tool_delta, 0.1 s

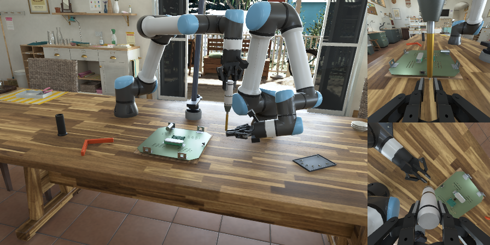R 199 272 1144, -1 100 0, -88 -1 -47, 35. L 224 492 1133, -94 24 26, 27 0 96, 18. Camera 1338, 0 37 93, 100 -1 0

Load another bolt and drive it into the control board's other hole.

R500500493500500500488 L500500496
